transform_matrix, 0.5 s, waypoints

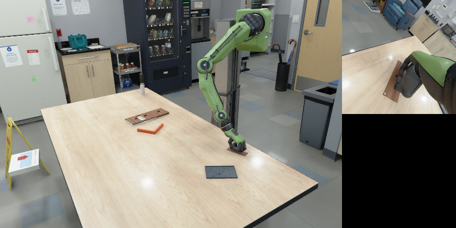R 145 -458 -2, 0 -6 -100, 100 -10 1, 0, tips 18 38 105, 19 58 106, 7 43 66, -10 41 59. Base. Camera 557 -1675 778, -52 76 -40, 83 55 -4
matrix: 0.098 0.995 0.003 0.145 0.993 -0.098 -0.061 -0.458 -0.061 0.009 -0.998 -0.002; gripper: 0.000; thumb: 0.018 0.038 0.105; index: 0.019 0.058 0.106; middle: 0.007 0.043 0.066; ring: -0.010 0.041 0.059
base: 0.000 0.000 0.000

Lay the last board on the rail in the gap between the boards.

matrix: 0.097 0.995 0.001 0.145 0.994 -0.097 -0.059 -0.458 -0.059 0.007 -0.998 0.002; thumb: 0.018 0.044 0.102; index: 0.020 0.052 0.104; middle: 0.007 0.044 0.063; ring: -0.010 0.043 0.056
